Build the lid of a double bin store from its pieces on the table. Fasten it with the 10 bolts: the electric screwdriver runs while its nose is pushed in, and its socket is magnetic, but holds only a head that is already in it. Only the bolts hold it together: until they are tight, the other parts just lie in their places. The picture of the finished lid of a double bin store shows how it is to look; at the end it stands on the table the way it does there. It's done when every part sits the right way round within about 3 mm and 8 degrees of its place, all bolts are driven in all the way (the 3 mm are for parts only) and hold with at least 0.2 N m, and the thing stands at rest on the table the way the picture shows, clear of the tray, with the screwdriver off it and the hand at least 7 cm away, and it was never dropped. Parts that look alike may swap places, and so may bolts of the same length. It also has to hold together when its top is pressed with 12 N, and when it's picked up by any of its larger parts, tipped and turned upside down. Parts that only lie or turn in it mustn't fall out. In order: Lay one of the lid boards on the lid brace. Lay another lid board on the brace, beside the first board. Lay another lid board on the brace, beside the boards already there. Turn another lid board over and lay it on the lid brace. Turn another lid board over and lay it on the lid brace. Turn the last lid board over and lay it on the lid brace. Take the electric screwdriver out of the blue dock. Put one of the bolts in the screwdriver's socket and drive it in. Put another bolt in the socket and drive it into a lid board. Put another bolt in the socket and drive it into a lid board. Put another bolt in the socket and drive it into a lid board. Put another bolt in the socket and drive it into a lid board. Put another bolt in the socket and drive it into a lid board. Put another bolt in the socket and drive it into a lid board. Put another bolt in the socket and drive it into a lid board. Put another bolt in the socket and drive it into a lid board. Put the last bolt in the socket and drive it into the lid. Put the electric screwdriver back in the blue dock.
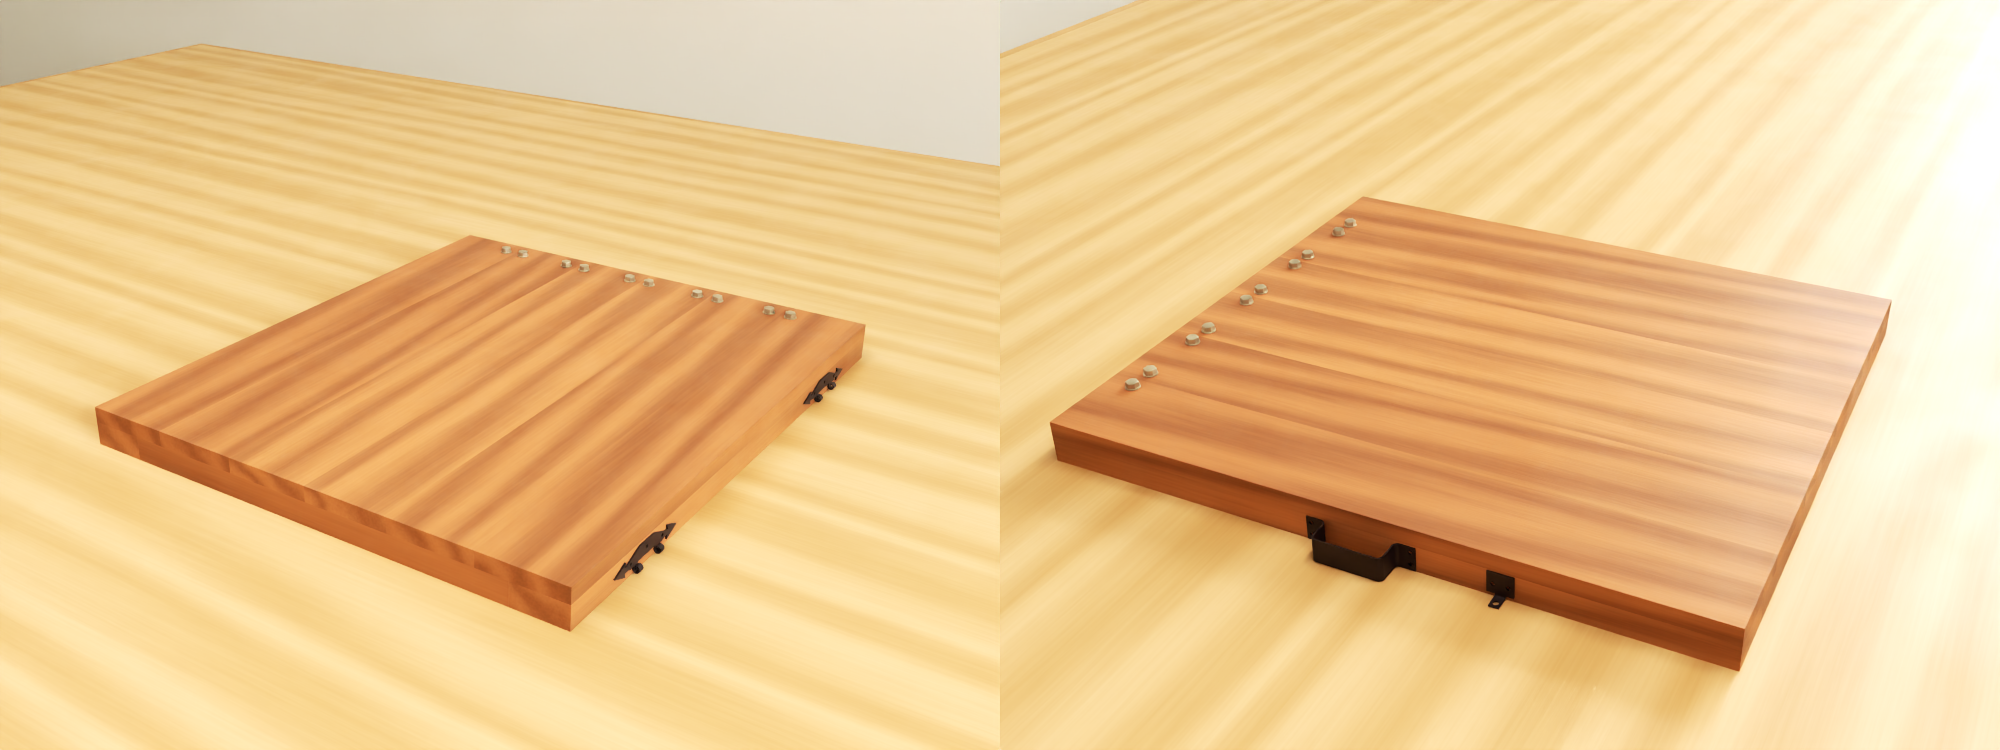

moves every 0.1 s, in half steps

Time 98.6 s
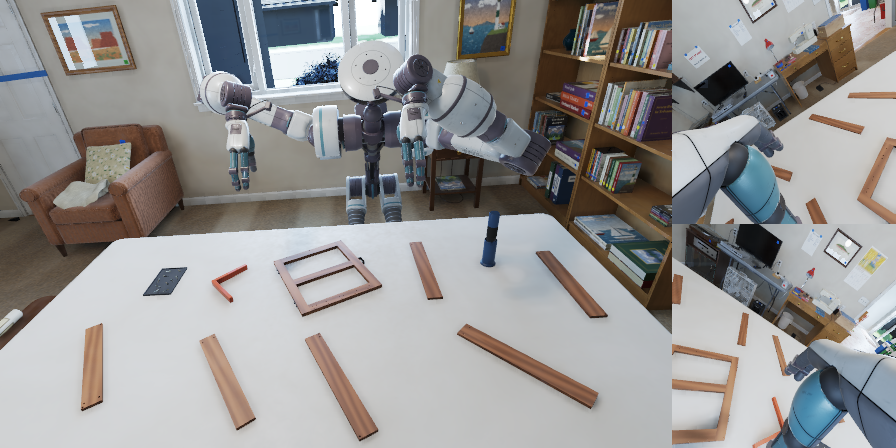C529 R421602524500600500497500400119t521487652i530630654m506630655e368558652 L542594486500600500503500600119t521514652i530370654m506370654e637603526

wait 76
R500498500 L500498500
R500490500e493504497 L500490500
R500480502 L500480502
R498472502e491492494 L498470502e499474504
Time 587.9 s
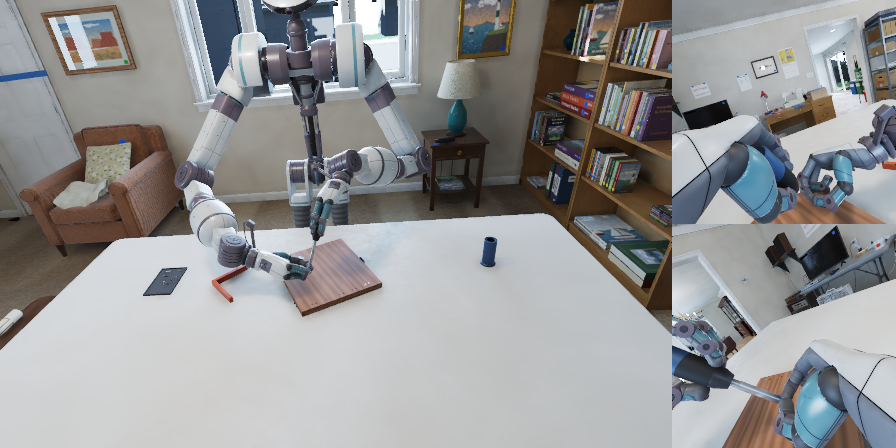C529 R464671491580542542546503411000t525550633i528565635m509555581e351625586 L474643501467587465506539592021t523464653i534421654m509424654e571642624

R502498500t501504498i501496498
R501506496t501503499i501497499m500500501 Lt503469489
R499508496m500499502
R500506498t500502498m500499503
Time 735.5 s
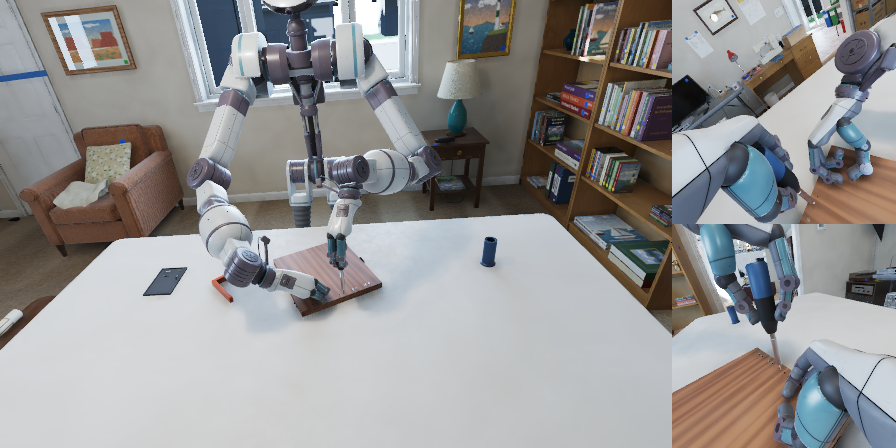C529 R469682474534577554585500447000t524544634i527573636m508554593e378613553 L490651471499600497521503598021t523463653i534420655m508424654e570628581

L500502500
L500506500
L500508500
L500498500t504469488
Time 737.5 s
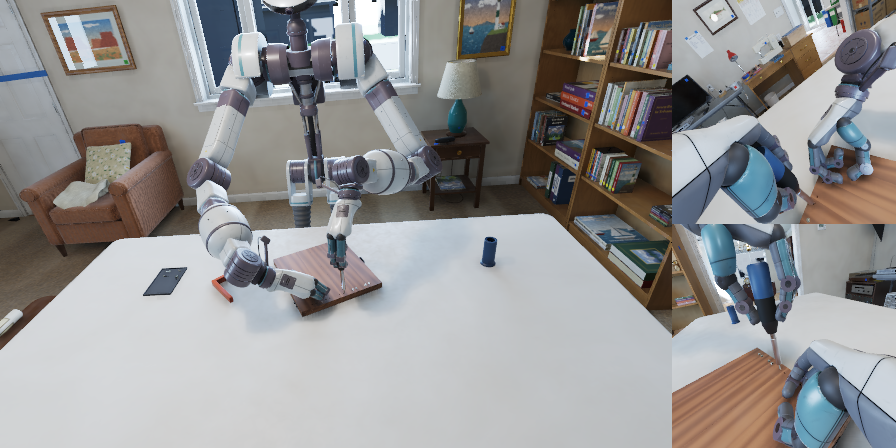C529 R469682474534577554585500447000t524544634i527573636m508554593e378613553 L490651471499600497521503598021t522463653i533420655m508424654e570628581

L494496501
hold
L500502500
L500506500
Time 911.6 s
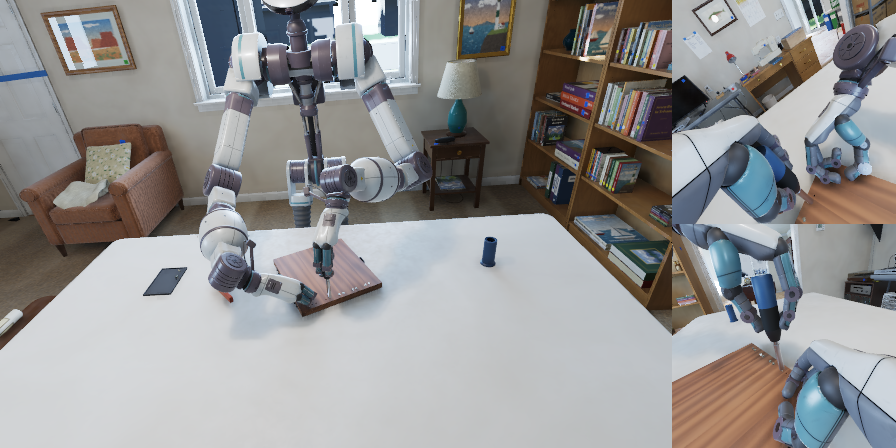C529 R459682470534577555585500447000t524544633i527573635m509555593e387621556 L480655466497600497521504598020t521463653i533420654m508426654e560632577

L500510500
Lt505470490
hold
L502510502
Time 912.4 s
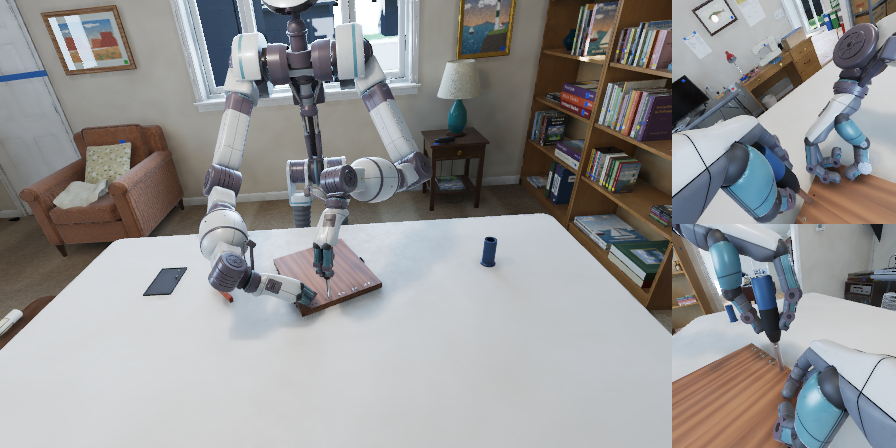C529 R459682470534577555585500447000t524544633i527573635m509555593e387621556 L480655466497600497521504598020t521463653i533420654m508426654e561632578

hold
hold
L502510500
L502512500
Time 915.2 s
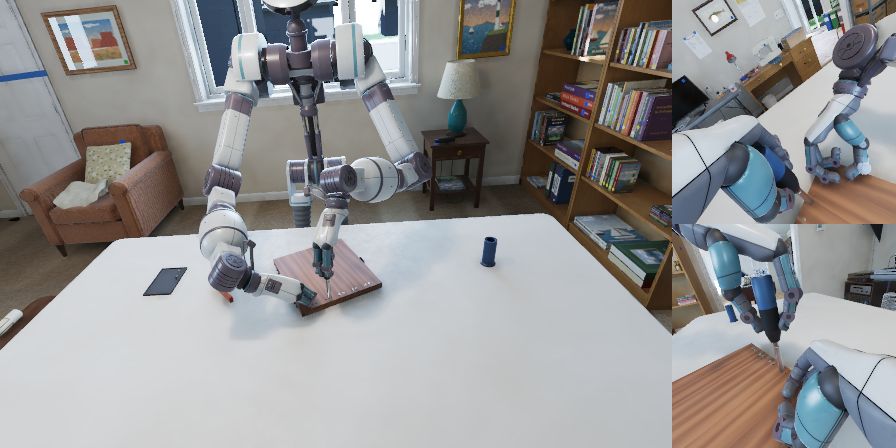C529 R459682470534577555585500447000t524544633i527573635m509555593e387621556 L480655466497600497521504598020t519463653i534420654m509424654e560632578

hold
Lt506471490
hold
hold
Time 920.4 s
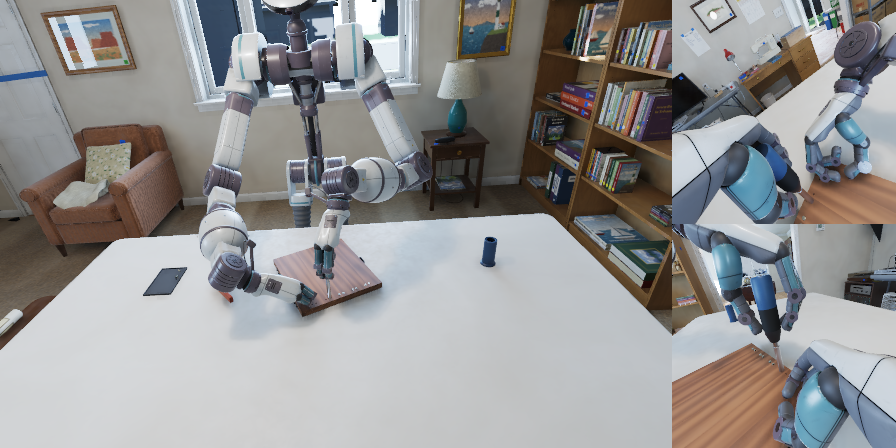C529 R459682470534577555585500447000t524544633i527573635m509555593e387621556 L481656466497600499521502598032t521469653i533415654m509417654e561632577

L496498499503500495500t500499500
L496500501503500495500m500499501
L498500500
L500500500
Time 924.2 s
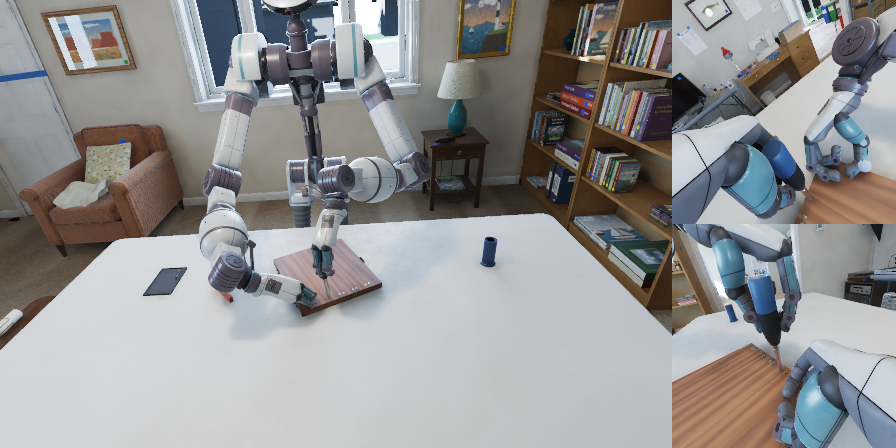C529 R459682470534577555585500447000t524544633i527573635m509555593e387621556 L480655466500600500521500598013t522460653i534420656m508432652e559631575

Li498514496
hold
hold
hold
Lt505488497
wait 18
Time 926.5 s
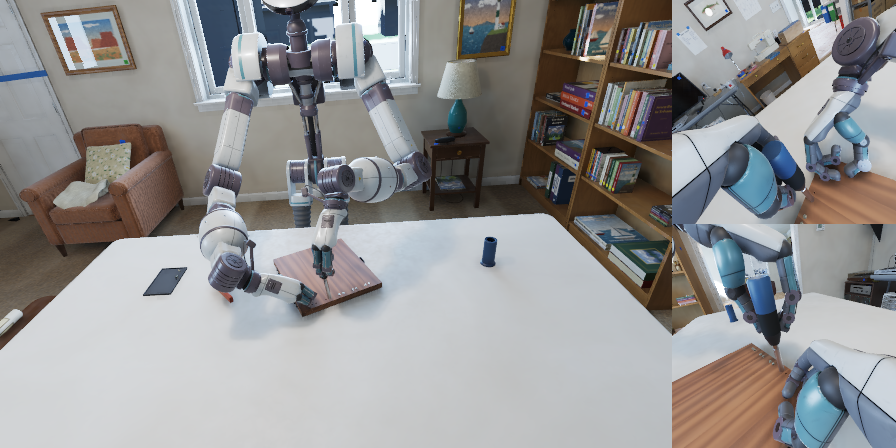C529 R459682470534577555585500447000t524544633i527573635m509555593e387621556 L480655466500600500521500598013t522460653i534420656m508432652e559631575

L504502499501500504500
L508502498504500507500
L509502496504500509500t504489497
L509502496502500510500
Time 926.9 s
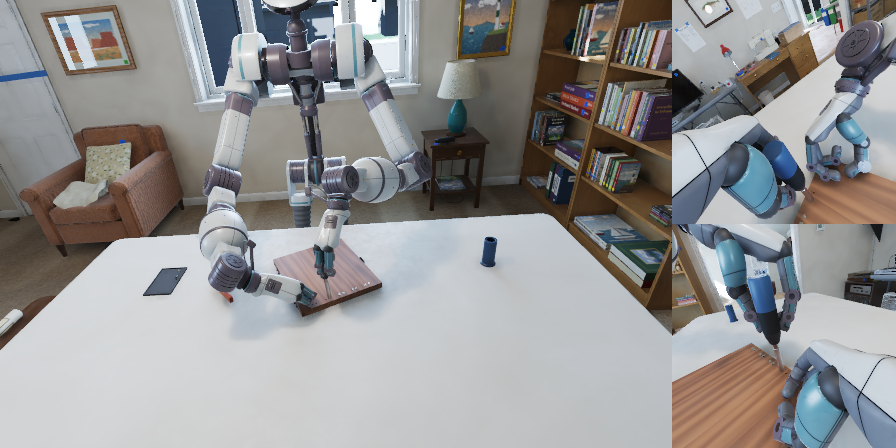C529 R459682470534577555585500447000t524544633i527573635m509555593e387621556 L481655465495600502521499598013t522460653i533420656m508432652e560631576

L512502498502500508500
L510502498502500508500t504488497
L507502496504500507500
L507500496504500507500t503491498i499510497
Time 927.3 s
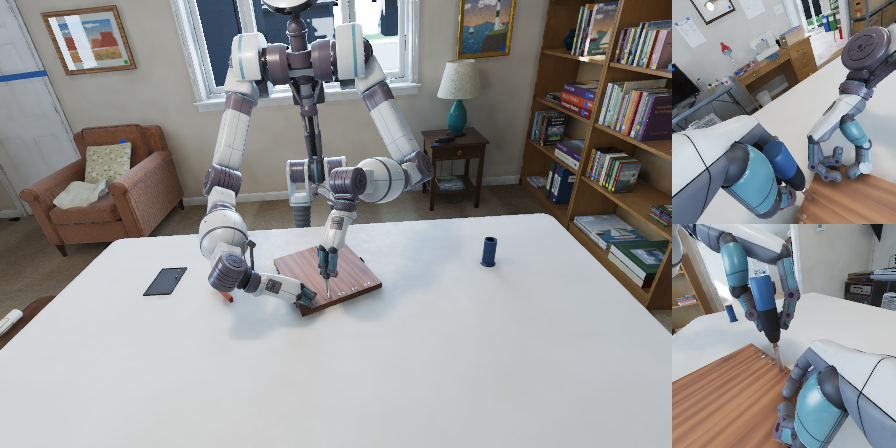C529 R459682470534577555585500447000t524544633i527573635m509555593e387621556 L483656465490599504521499598014t522460653i533421656m508432652e562631577

L505500497t501497499i500504499
Lt500501500i500499500
Lm500499500
Li499499500m500498500
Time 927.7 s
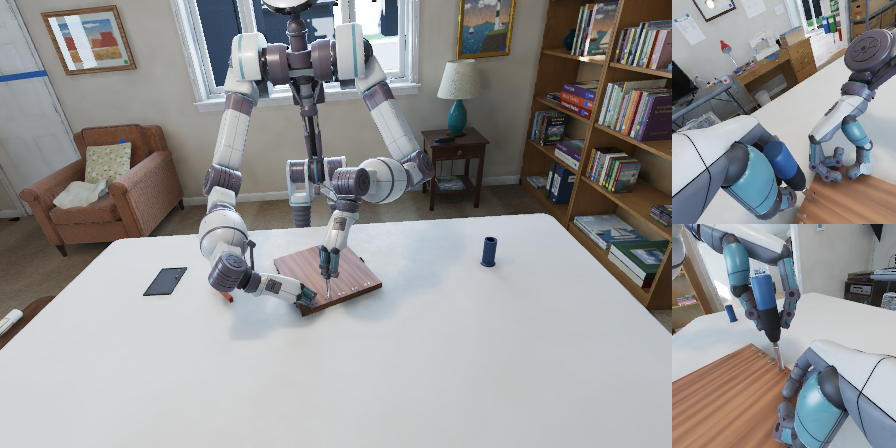C529 R459682470534577555585500447000t524544633i527573635m509555593e387621556 L484656465488599504521498598016t522462653i534419656m508432652e562631577

Lt500501500m500498500
Lt500503500i500497500m500496500
Lt500507500i500494499m500490501
Li500496499m501488502
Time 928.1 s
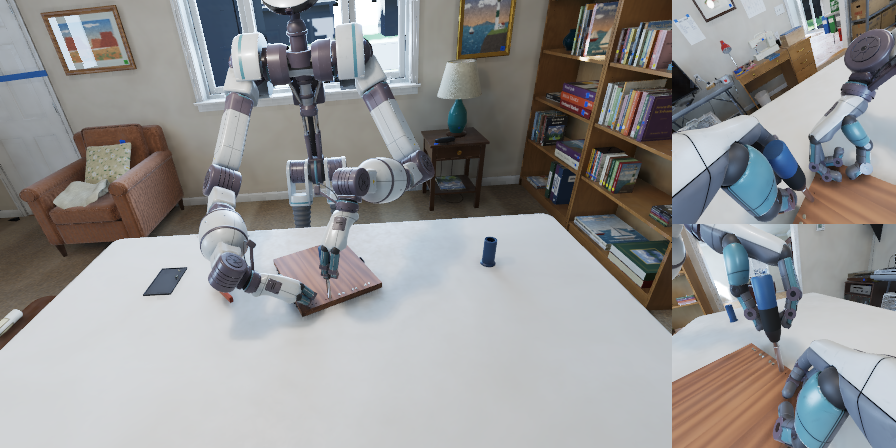C529 R459682470534577555585500447000t524544633i527573635m509555593e387621556 L484656465488599504521498598024t522465653i533416656m508426652e562631577

Lt500503500i500500499m501491502
Lm501495501
Li500502500
hold
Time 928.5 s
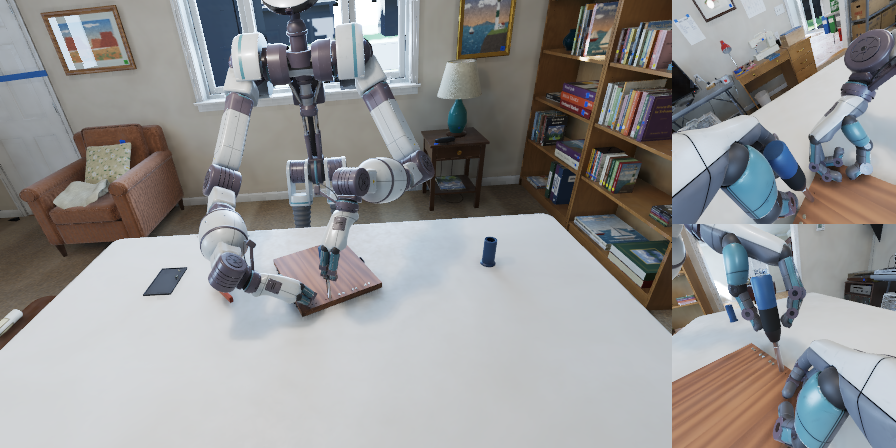C529 R459682470534577555585500447000t524544633i527573635m509555593e387621556 L484656465488599504521498598032t522468653i533415655m509417654e562631577

hold
hold
hold
hold
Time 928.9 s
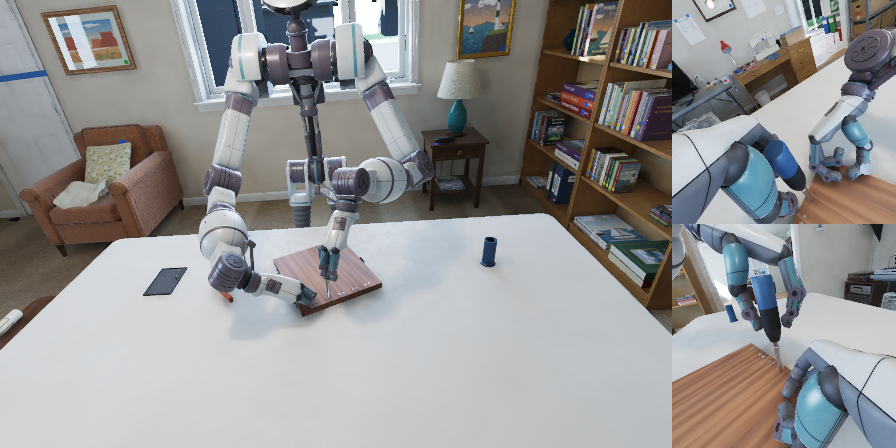C529 R459682470534577555585500447000t524544633i527573635m509555593e387621556 L484656465488599504521498598032t522468653i533416655m509417654e562631577

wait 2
L498500500
L496500501499500496500
L493500504499500494500
L491500504497500495500
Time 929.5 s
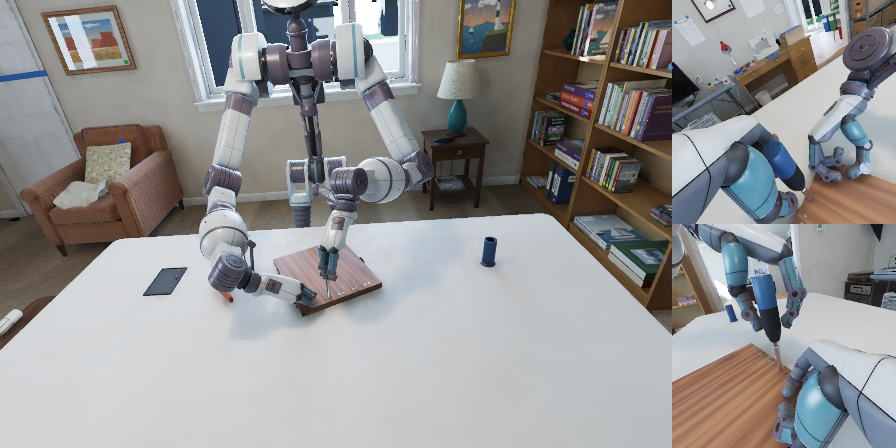C529 R459682470534577555585500447000t524544633i527573635m509555593e387621556 L483655465490599504521499598032t522468653i533416655m509417654e562631577

L490500502496500493500
L490500502498500492500
L489498504498500492500
L491500504498500492500
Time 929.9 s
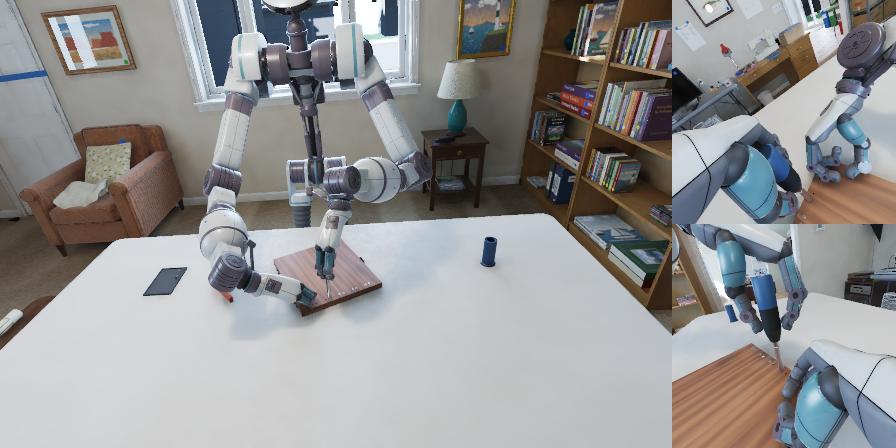C529 R459682470534577555585500447000t524544633i527573635m509555593e387621556 L481655465495600502521499598032t522468653i533416655m509417654e560631576

L491500504498500492500
L492500502499500494500
L496500501499500496500
hold
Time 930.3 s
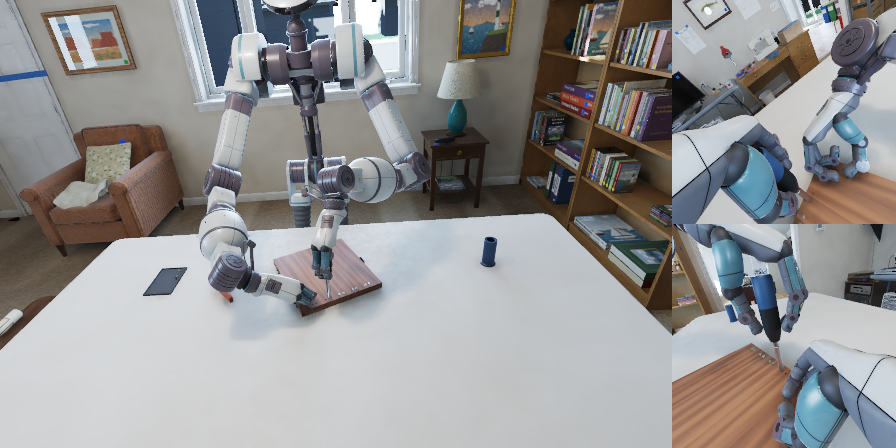C529 R459682470534577555585500447000t524544633i527573635m509555593e387621556 L480655466500600501521499598032t522468653i533416655m509417654e559631575

hold
Lt500497500i500502500m500501500
Lt500494500i500506500m500505500
Lm500508500
Lt499500500i500501500m500505500
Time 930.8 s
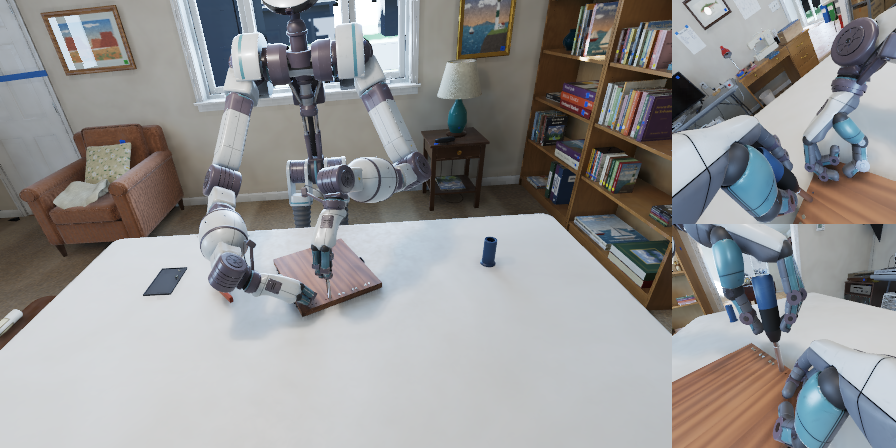C529 R459682470534577555585500447000t524544633i527573635m509555593e387621556 L480655466500600501521499598026t521466654i534419655m509421655e559631575

Lt500497499i500502499m499500500
Lt501484496i499508498m499504498
Lt503471491i498514496m499510495
Lt504465487i498518494m499515493
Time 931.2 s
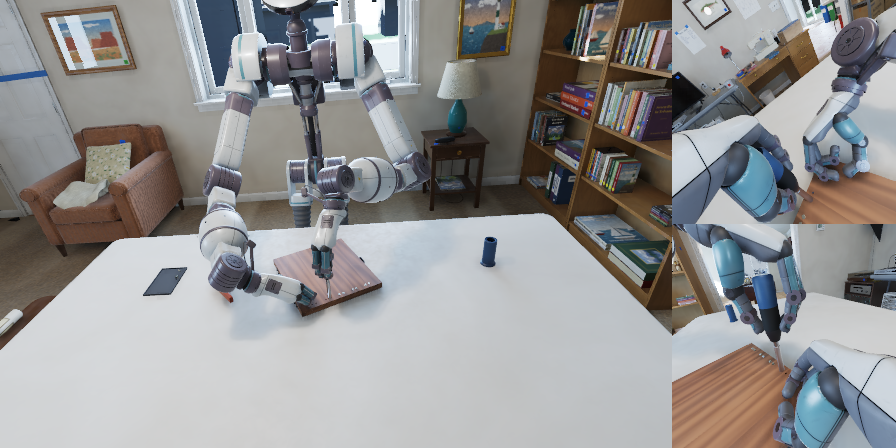C529 R459682470534577555585500447000t524544633i527573635m509555593e387621556 L480655466500600501521499598023t521464653i534419655m509422654e559631575

Li498519494
hold
hold
hold
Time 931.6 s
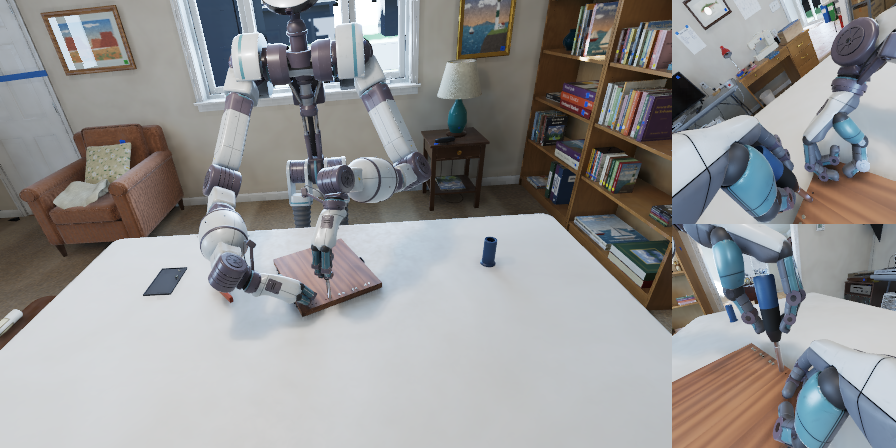C529 R459682470534577555585500447000t524544633i527573635m509555593e387621556 L480656466500600501521499598021t521462653i535420655m508423654e559631575

Lt505468488
Li496520493
hold
hold
hold
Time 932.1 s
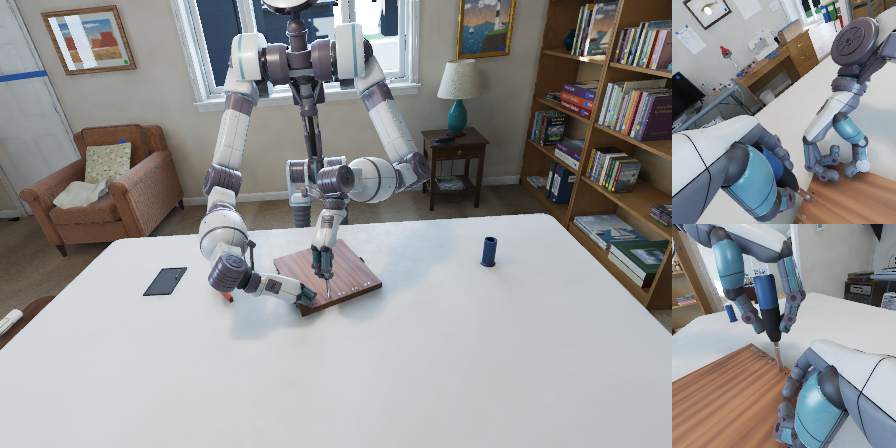C529 R459682470534577555585500447000t524544633i527573635m509555593e387621556 L480656466500600501521499598021t520462653i535420655m508423654e559631575

hold
hold
R500502500
R500504500 L500498500
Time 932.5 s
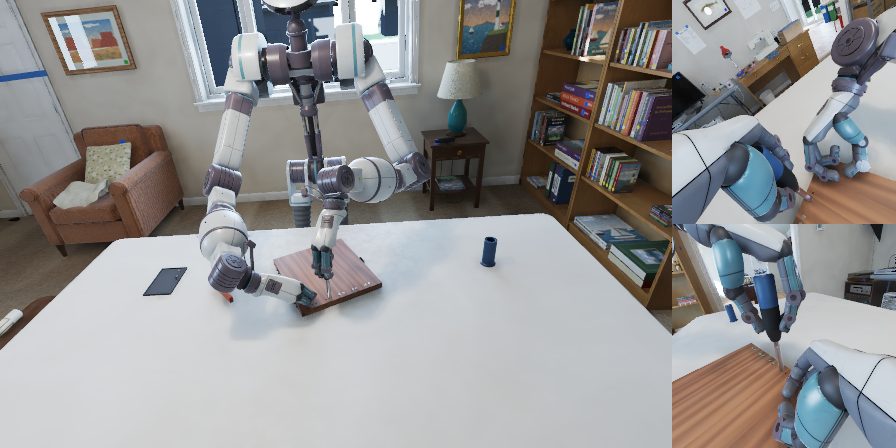C529 R459682470534577555585500447000t524544633i527573635m509555593e387621556 L480656466500600501521499598021t520462653i535420655m508423654e559631575

R500506500 L500496500
R500508500 L500494500t506468488
R500508500 L500492500
L500486500
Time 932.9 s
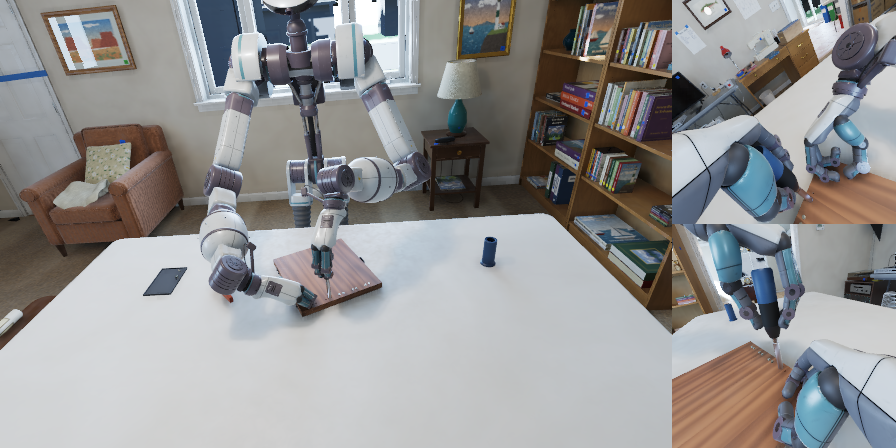C529 R459684469534577555585500447000t525544633i527573635m509555593e388621556 L480655466500600501521499598021t521462653i535419655m508423654e559631575

L500482500
L500484500
L500482500
L500478500m500513494
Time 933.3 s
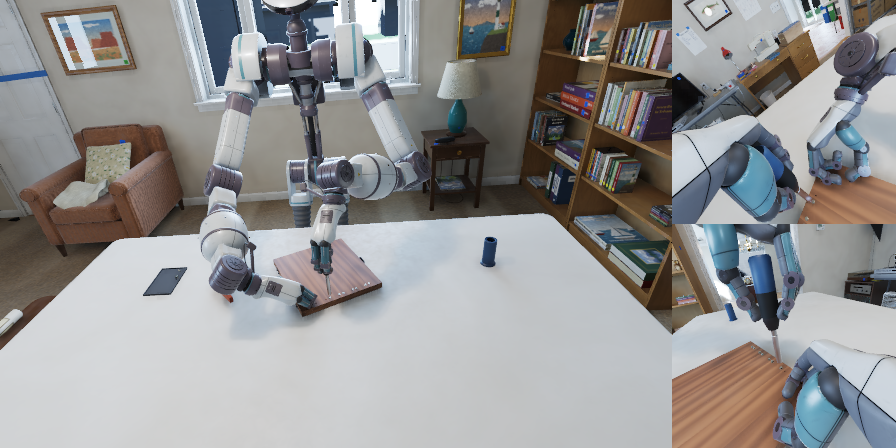C529 R459684469534577555585500447000t525544633i527573635m509555593e388621556 L480651466500600501521499598021t521462653i535420655m508423654e559630573

R500500502t499499501 L500478502
R500494502 L500480502
R500488500 L500484500
R500484498 Li496521493
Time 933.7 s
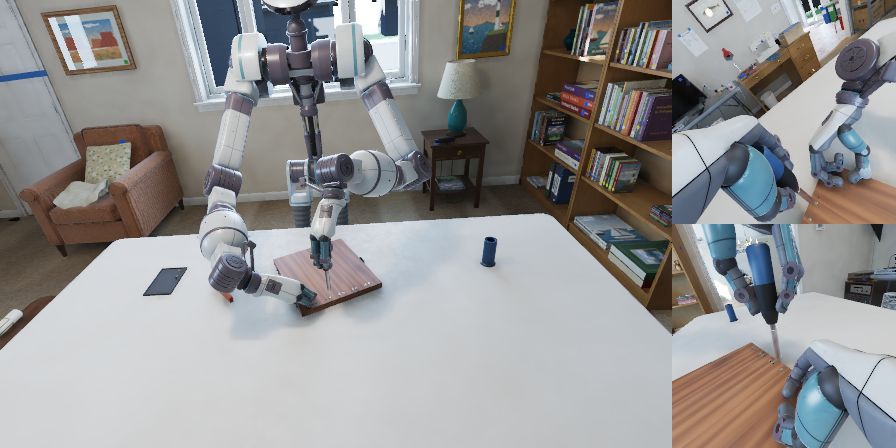C529 R459682470534577555585500447000t524543634i527573635m509555593e387621556 L480647466500600501521499598021t521462653i535420655m508423654e559630572

R500486500
hold
hold
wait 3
Lt506468488
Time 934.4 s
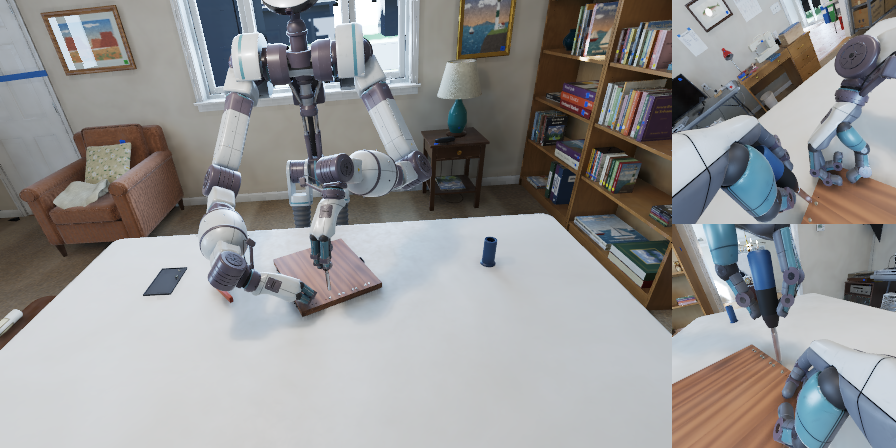C529 R459681470534577555585500447000t524543634i527573635m509555593e387621557 L480647466500600501521499598021t521462653i534419655m508423654e559629572

hold
Lm500513495
hold
hold
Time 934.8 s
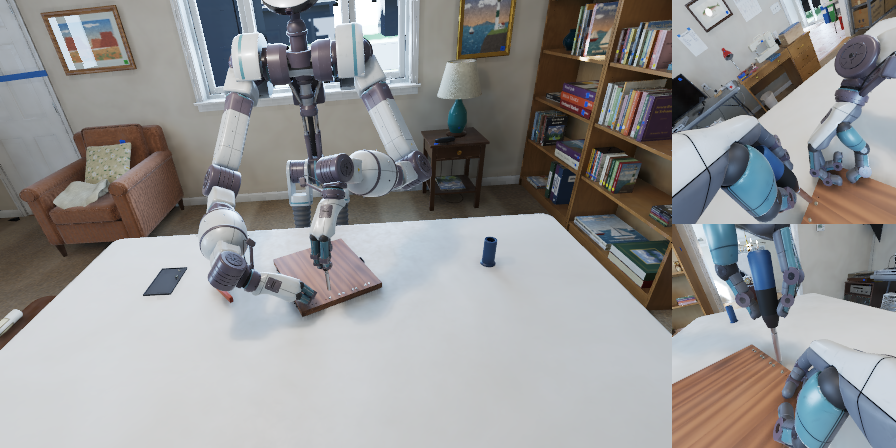C529 R459681470534577555585500447000t524543634i527573635m509555593e387621557 L480647466500600501521499598021t522462653i534419655m508423654e559629572

hold
hold
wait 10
Lt504468488
hold
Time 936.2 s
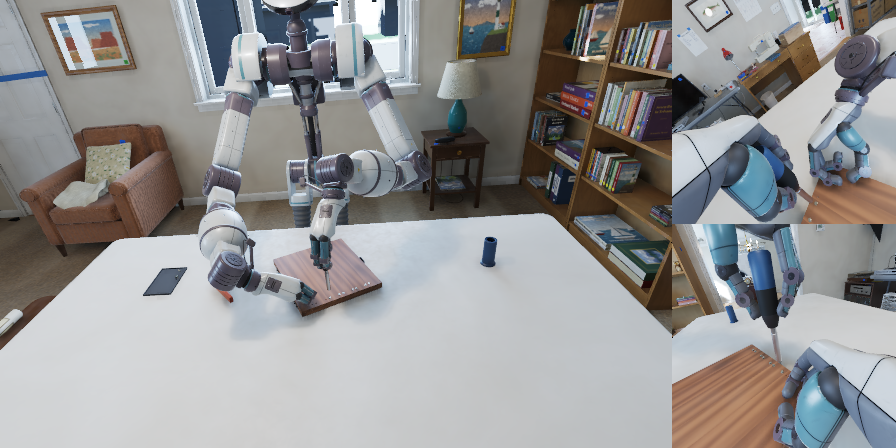C529 R459681470534577555585500447000t524543634i527573635m509555593e387621557 L480647466500600501521499598021t522463653i534419655m509423654e559629572

hold
hold
hold
Li496522492
hold
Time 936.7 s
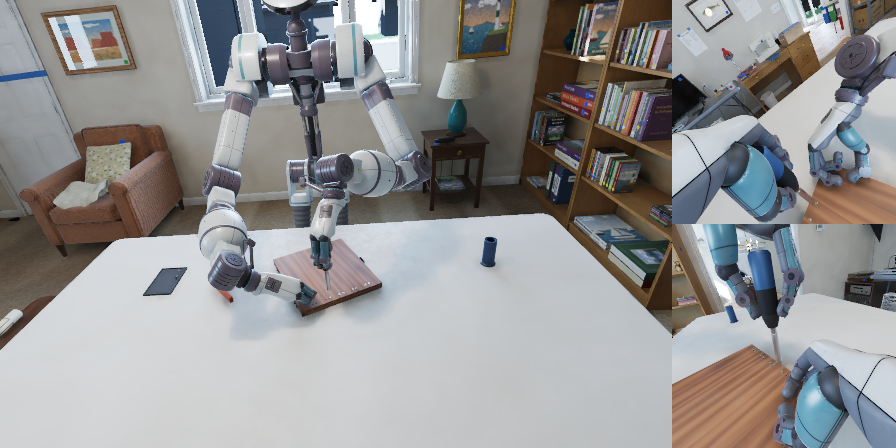C529 R459681470534577555585500447000t524543634i527573635m509555593e387621557 L480647466500600501521499598021t522463653i533419655m508423654e559629572

hold
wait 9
Rt500501500
R498498500 L499496504498500500500
R495492503 L498492509
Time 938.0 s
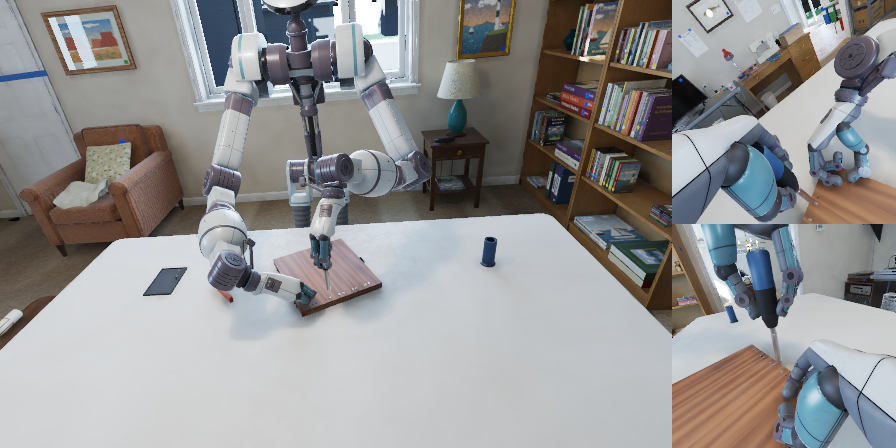C529 R459681470534577555585500447000t524544634i527573635m509555593e387621557 L480647466500600500521500598021t522463653i533419655m508423654e559630572

R483484508498502502500 L498488519495500505500t504468488
R468476511497504503500 L498484531492498510500
R452472516495506505500 L498484547486496513500
R439468523493508508500 L495484562483496518500e532524575
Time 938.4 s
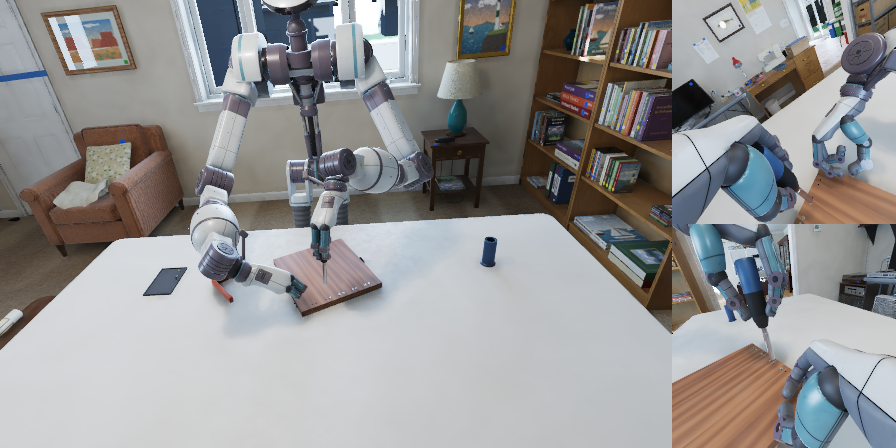C529 R451676472533580551583502444000t524544634i527573635m509555593e378622562 L479644474492599492519509598021t522463653i533419655m508423654e562633580

R426468526491508508500 L495490575480496523500
R416472528491508508500 L497496580477494525500
R412480531492510510500 L495504581477494525500
R411482531492510510500 L492508577478496523500t503468488
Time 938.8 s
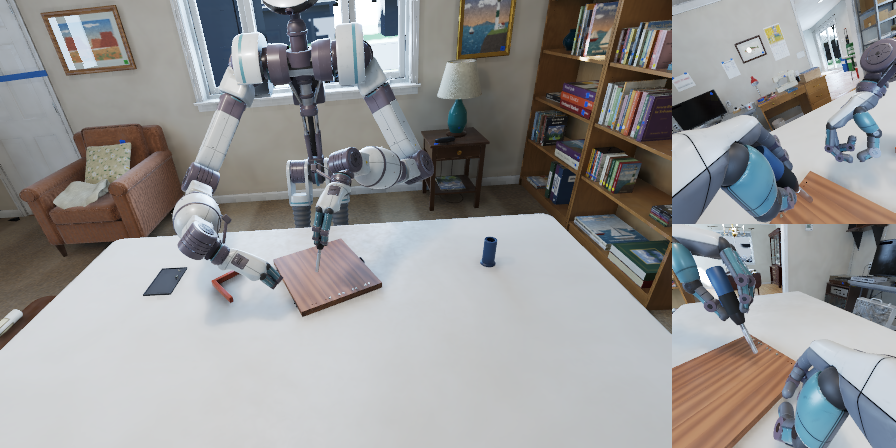C529 R433670478530585542578503438000t524544634i527573635m509555593e361624573 L477643490475593475512528595021t522463653i533419655m508424654e568639604

R410484529492510510500 L492506567481496518500m500512495
R411492531492510510500 L491506555485498515500
R410494529490510510500e427486560 L491504537490498510500
R408494530490510510500 L492504522
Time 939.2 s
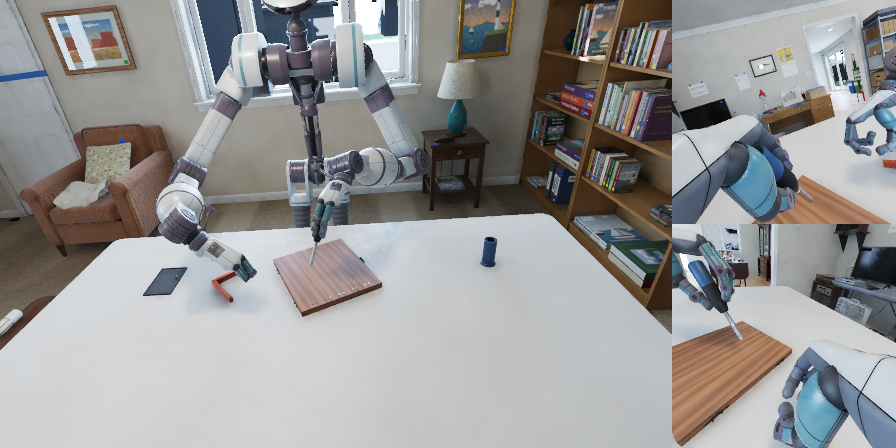C529 R413668484526591533573504432000t524544634i527573635m509555593e345622587 L475644500466588466506539592021t521463653i533419655m509423654e569643624

R408496530492510510500 L494502511
R410498529492510510500 L497500505500500500500
R411502533492510510500
R411502533490510510500
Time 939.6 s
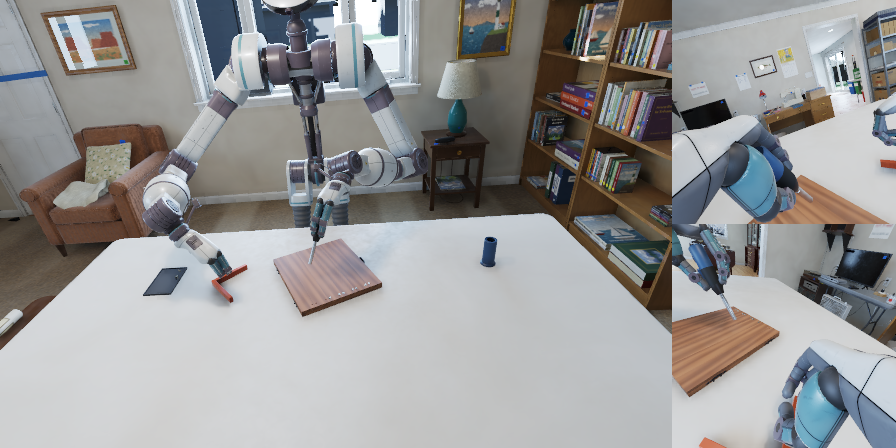C529 R393668490521595525567505426000t524544634i527573635m509555593e332617600 L474644501466588465506539592021t521463653i533419655m509423654e568644626

R411502531490510510500
R411502531492510512500
R411504531492510512500 Lt505468488
R410504529490510510500
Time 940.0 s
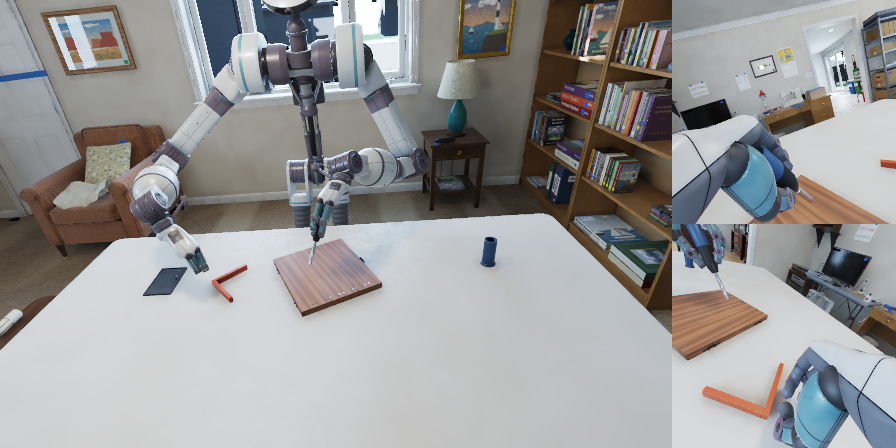C529 R373669497515598516560504420000t524544634i527573635m509555593e321611614 L474644501466588466506539592021t521463653i533419655m509423654e568643626

R411508531490510510500
R411514531490510510500
R412518531490510512500
R412522531490510512500
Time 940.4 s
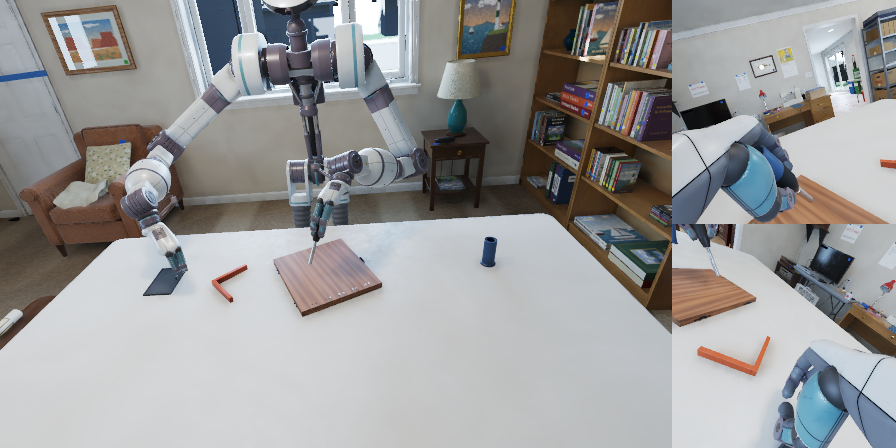C529 R353672503508599508554503416000t524544634i527573635m509555593e313603627 L474644501466588466506539592021t521463653i533419655m509423654e568644626

R418526528490510510500
R426532526492510510500
R439532521493508508500
R452530514493506508500
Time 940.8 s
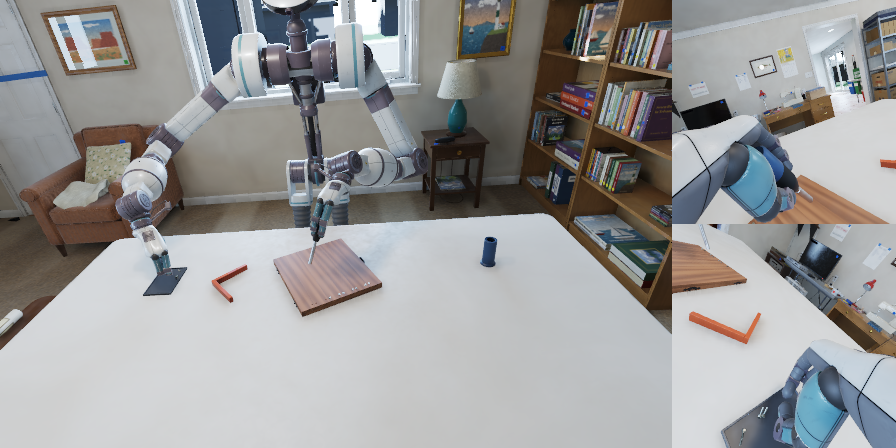C529 R338678507502600502548500412000t524544634i527573635m509555593e309599636 L474644501466588465506539592021t521463653i533419655m509423654e568644626

R468526511
R483518508498502502500
R492508502
R498504500500500502500
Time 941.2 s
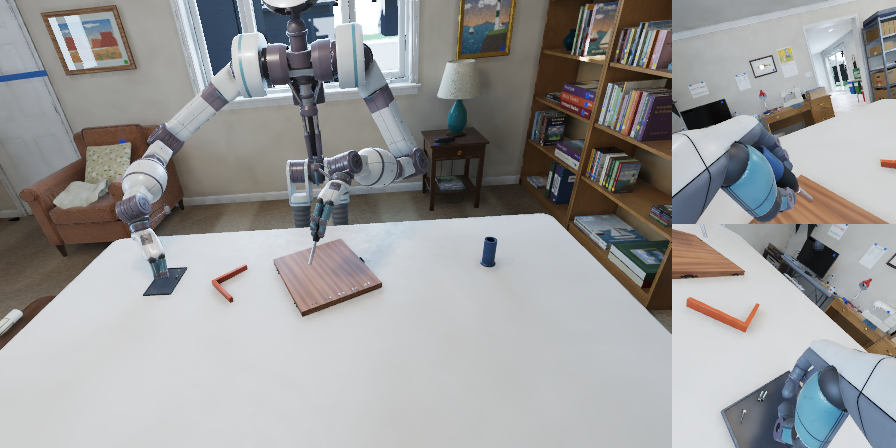C529 R334682508501600500547500412000t524544634i527573635m509555593e309599639 L474644501466588465506539592021t521463653i533419655m509423654e568644626

hold
hold
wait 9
Lt504468489
hold
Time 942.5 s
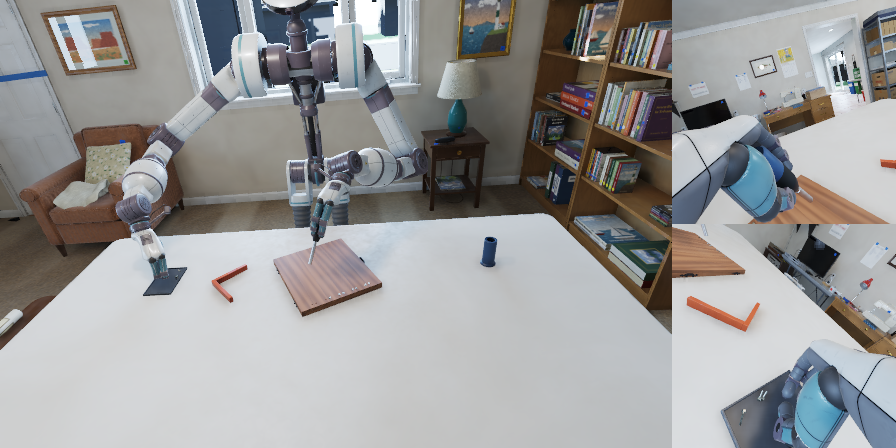C529 R334682508500600500547500412000t524544634i527573635m509555593e309599638 L474644501466588465506539592021t521463653i533419655m509423654e568644626

hold
Lt505468488
hold
hold
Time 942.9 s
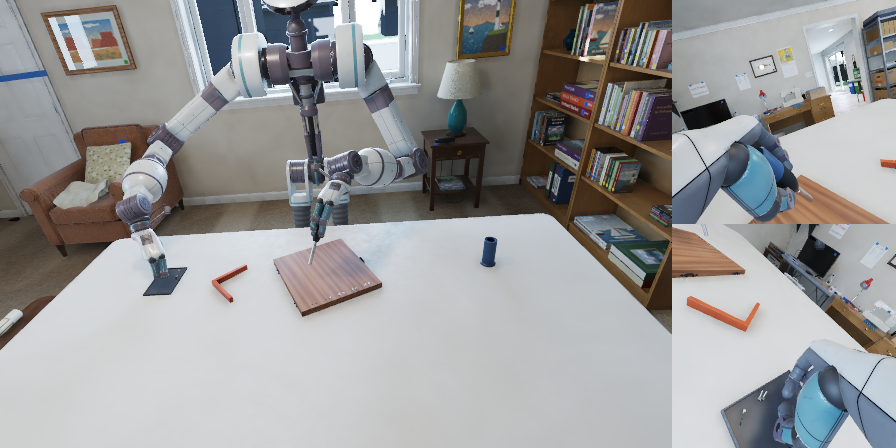C529 R334682508500600500547500412000t524544634i527573635m509555593e309599638 L474644501466588465506539592021t520463653i533420655m509423654e568644626

hold
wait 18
R503502503500502500500
R507502505500506500500
R509502506498506500500
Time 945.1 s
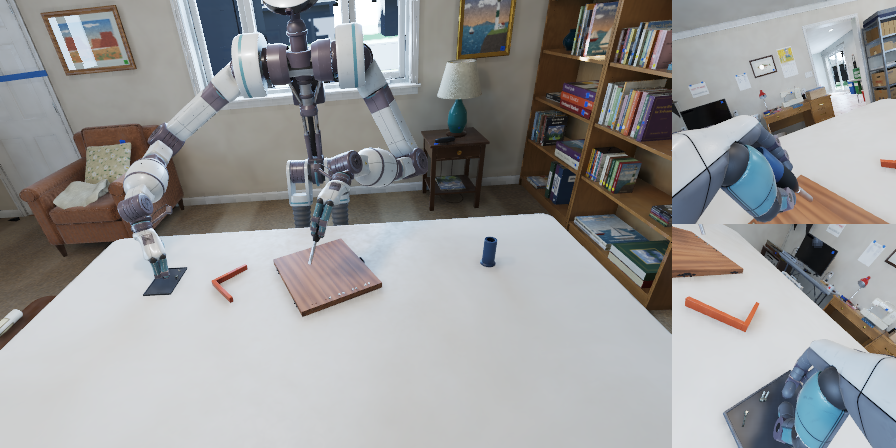C529 R335682509500600500545500410000t524544634i527573635m509555593e310599639 L474644501466588466506539592021t520463653i533420655m509423654e568644626

R509502506498506500500
R509504504500508500500
R509504504500508500500 Lt506468488
R509504506500506500500
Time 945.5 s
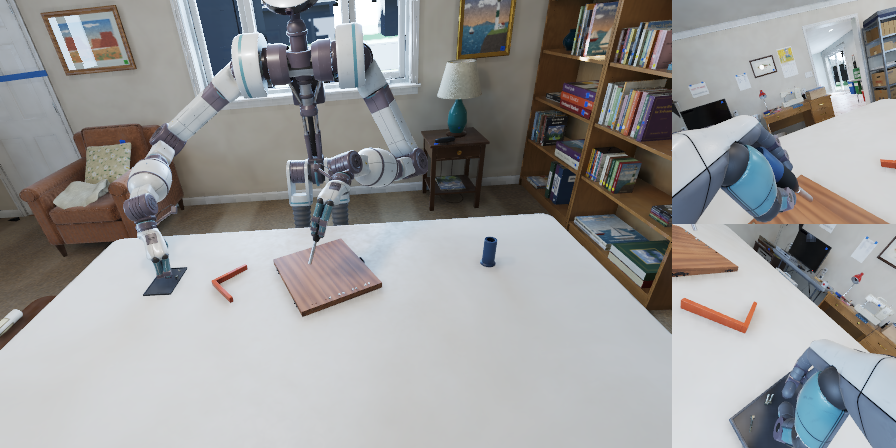C529 R337683510500600500540500408000t524544634i527573635m509555593e310600641 L474644501466588466506539592021t521463653i533420655m509424654e568644626

R509504506500506500500
R509504504500506500500
R509504504500508500500 Lm500511495
R509504506500508502500
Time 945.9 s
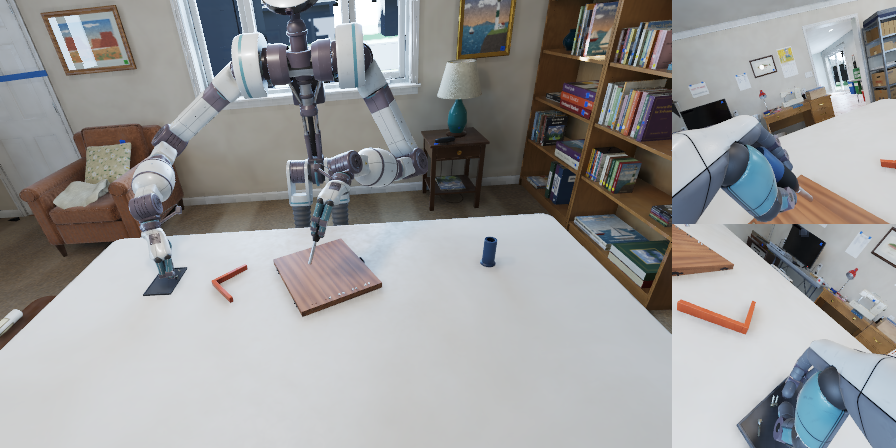C529 R339684511500600500535500406000t524544634i527573635m509555593e311601643 L474644501466588465506539592021t522463653i533420655m509424654e568644626

R509504506498506502500
R507506505498504500500 Lt504467488
R502510502500502500500
R500510500
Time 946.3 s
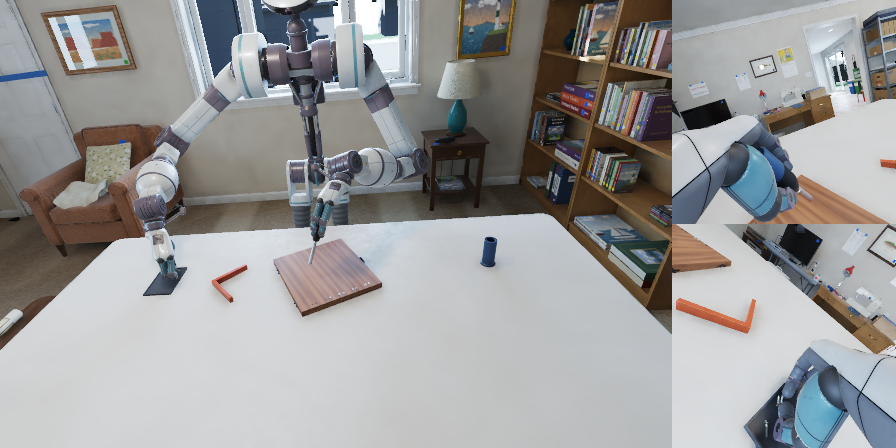C529 R340685512499600500532500405000t524544634i527573635m509555593e312603644 L474644501466588465506539592021t522463653i533420655m509424654e568644626

R500510500
R500510500
R500508500
R500504502
